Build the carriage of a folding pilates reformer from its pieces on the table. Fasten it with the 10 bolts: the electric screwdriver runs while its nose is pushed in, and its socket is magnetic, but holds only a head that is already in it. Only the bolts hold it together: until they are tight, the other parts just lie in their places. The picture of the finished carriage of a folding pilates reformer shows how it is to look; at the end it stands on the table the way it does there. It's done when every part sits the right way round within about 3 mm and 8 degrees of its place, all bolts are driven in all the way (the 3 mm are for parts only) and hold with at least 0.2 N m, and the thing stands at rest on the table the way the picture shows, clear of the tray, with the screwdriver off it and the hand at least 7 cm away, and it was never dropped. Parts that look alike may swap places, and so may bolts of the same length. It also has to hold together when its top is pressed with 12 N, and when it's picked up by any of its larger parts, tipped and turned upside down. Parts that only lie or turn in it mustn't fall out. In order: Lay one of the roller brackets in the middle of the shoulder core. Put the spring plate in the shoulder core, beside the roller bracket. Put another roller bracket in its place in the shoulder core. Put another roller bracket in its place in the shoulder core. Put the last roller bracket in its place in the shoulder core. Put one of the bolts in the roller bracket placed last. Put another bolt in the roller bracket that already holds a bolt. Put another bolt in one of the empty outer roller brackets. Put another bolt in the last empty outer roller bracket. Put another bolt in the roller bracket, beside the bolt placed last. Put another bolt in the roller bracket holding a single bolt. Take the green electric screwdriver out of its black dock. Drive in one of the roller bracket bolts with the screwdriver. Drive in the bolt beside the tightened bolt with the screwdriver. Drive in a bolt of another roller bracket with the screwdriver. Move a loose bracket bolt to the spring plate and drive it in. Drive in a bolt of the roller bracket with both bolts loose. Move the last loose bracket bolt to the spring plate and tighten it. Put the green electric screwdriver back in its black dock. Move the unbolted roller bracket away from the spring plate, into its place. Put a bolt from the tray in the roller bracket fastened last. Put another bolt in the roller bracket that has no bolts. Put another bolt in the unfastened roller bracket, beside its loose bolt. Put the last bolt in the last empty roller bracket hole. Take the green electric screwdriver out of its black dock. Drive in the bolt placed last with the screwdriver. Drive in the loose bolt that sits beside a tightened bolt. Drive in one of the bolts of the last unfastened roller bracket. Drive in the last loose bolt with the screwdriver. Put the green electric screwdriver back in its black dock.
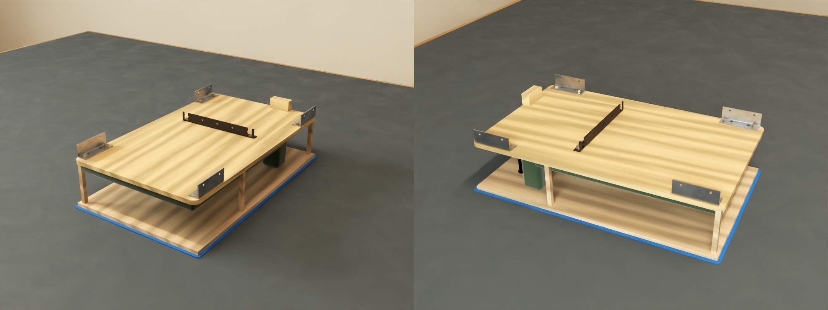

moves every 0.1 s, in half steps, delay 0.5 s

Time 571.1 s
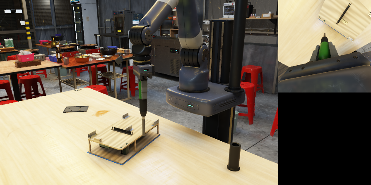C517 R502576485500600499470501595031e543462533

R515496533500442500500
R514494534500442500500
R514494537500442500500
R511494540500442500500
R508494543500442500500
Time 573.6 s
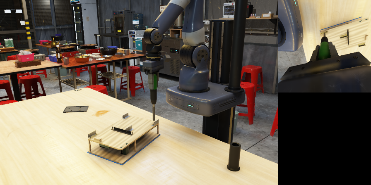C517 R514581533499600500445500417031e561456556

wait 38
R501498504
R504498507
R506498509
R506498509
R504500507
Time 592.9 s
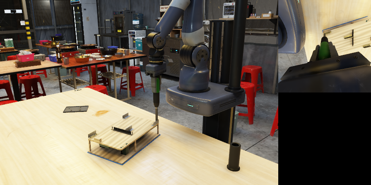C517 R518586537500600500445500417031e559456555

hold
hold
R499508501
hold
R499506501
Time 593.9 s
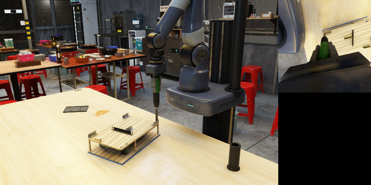C517 R518586537500600500445500417031e558456555

hold
hold
hold
hold
hold
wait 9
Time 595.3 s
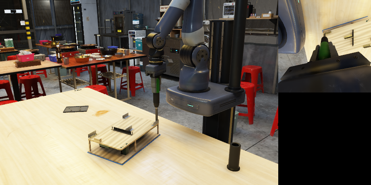C517 R518586537500600500445500417031e558456555

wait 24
R500502500
R500496500
R499488501
R497484500
R493480498
R490484493
R485492487500498500500
R482498484
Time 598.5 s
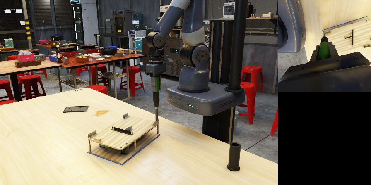C517 R518585537500600501445500417031e559456555

R485498487497500500500
R492498491
hold
hold
hold
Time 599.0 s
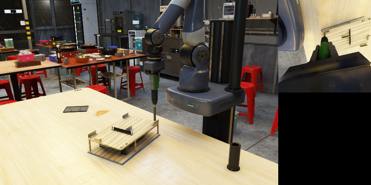C517 R514582534499600501445500416031e560456555

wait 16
R496500496503500500500
R492500491506500497500
R489500483509498494500
R486500477510500493500
R485500473511500492500
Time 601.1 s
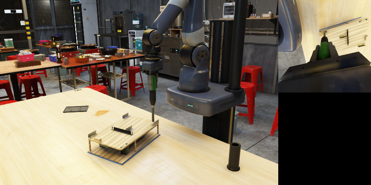C517 R513582533499600499445499416031e559456555

R483500474511500492500
R489500480509500494500
R496500487504500496500
R500502494
R501502499
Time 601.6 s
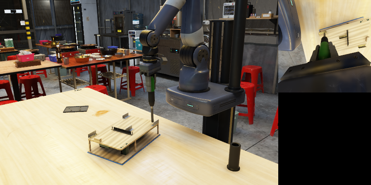C517 R511583529503600506445506416031e554457551

hold
hold
R500498500
hold
hold
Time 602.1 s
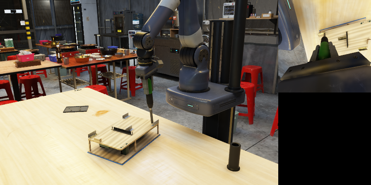C517 R509583524508599512446515417031e547459545

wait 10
R501498501
R503500500
hold
hold
hold
hold
hold
hold
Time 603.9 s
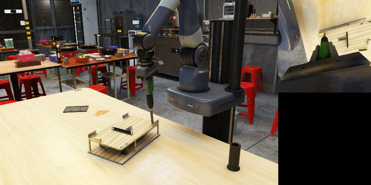C517 R509584524508599512446515417031e547459545

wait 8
R499502501
R499508504
R499508504
R500502500
R501498501501500501500
hold
hold
hold
hold
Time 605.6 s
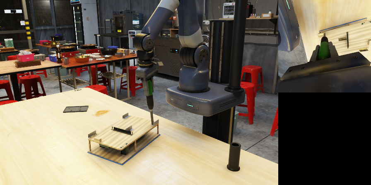C517 R509585524509599512446515417031e545459545

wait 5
R503498506499500501500
R507496510496500504500
R511496514493500507500
R510496516491500506500
R508496517491500506500
R510496516491500506500
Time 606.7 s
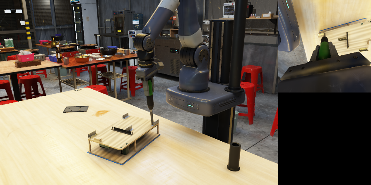C517 R509585524508599512446514417031e546459545

R511496514494500506500
R507496510496500504500
R504498507
R501498504500500500500
hold
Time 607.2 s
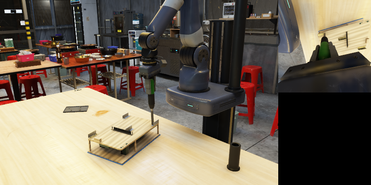C517 R512584528502600503445504416031e553457551

hold
hold
hold
hold
hold
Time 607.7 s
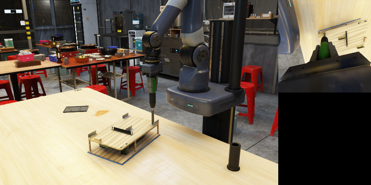C517 R513584530499600500445499416031e556456553

hold
R500500500
R500502500
hold
hold
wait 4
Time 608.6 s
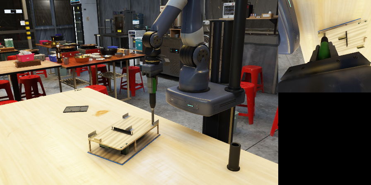C517 R513584529499600500445500416031e556456553

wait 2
R500498503
R500494503
R500488503
R500484503
R501486507
R501490513
R503496514
R503500511
R501502507499500501500
hold
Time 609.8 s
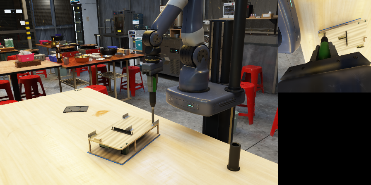C517 R513582530499600500445500416031e558456554

hold
hold
hold
hold
hold
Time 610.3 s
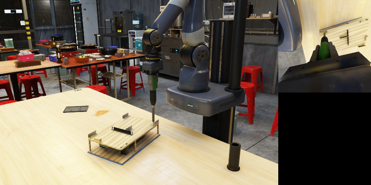C517 R514582533499600500445500416031e560456555

hold
hold
hold
hold
hold
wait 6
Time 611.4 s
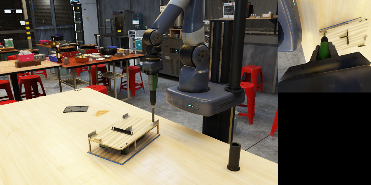C517 R514582533499600500445499416031e560456555

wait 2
R501496501
R501494501
R499490501499502499500
R497486500499504499500
R496484499500514500500
R493486496501526501500
R490490493500538500500
R489494491500548500500
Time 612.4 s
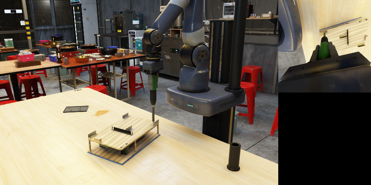C517 R514581533499600500445499416031e560456555

R487496490500556500500
R489496489500558500500
R487496487500558500500
R487498487500558500500
R487498490500558500500
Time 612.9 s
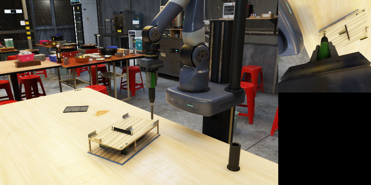C517 R512578531499600500427499432031e562456556

R487498490500558500500
R487498490500560500500
R486500488500560500500
R486498488500560500500
R487498487500558500500
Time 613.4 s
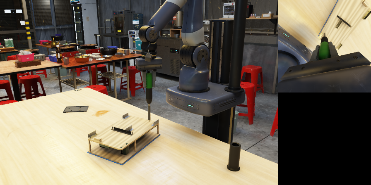C517 R508578528499600500401499486031e558456554

R487498490500558500500
R487500493500558500500
R487500493500560500500
R487498490500560500500
R487496487500558500500
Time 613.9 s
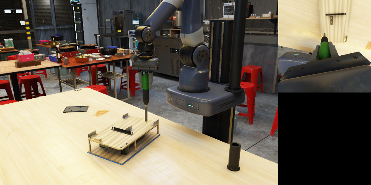C517 R505578524499600500409500542031e554457551

R487498487500558500500
R489498489500558500500
R486496488500560500500
R487498490500560500500
R487500490500558500500
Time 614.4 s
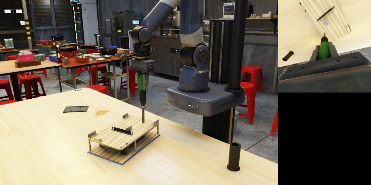C517 R501578522500600500441500581031e551457550

R487500490500558500500
R487498490500560500500
R487498490500560500500
R489496489500558500500
R489496489501558501500
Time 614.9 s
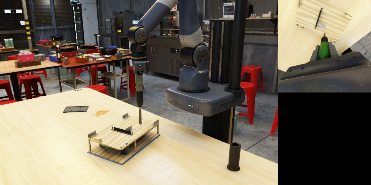C517 R498579518500600500494500600031e548458548

R487498490501558501500
R486500491500560500500
R486500491500560500500
R486498488500560500500
R489496489500558500500
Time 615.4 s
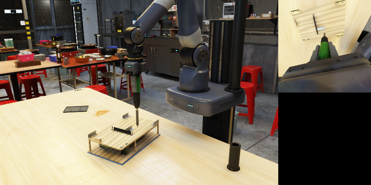C517 R494579515500600500548500588031e544459545

R487496490500558500500
R485498490500558500500
R485498490500560500500
R487498490501558501500
R490500490501558501500
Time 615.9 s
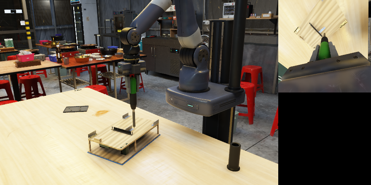C517 R491579512500600500588500548031e541460543

R487498490500560500500
R489498491499556501500
R492500491500550500500
R496504493500540500500
R494508497500528500500
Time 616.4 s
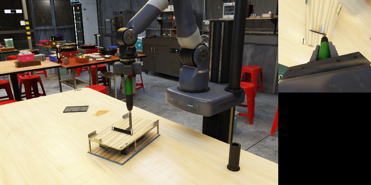C517 R487579509500600500600500494031e538462541

R497508500500516500500
R500508500
R501506501
R500502500
hold
